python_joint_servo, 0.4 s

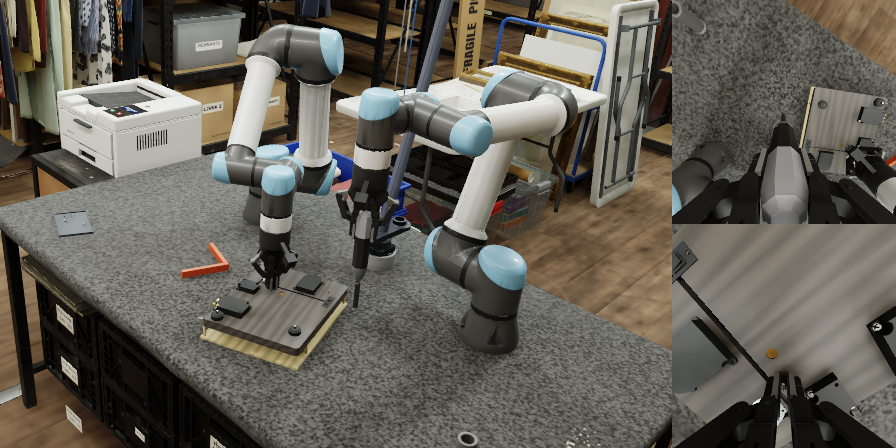R joints 35 15 114 129 90 141, 401 -16 83, 1 0 -100, 96 -27 1, 6. L joints 4 -18 106 88 90 34, 408 262 345, 1 0 -100, 50 -87 0, 32. Camera 1482 1122 1032, -67 -59 -44, -69 72 9
right.servo_j([0.615, 0.264, 1.996, 2.255, 1.572, 2.454])
right.gripper.move(0.006)
left.servo_j([0.066, -0.322, 1.846, 1.532, 1.567, 0.588])
left.gripper.move(0.032)

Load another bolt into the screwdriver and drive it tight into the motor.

right.servo_j([0.627, 0.273, 1.979, 2.252, 1.578, 2.467])
left.servo_j([0.066, -0.322, 1.843, 1.529, 1.568, 0.588])
left.gripper.move(0.022)
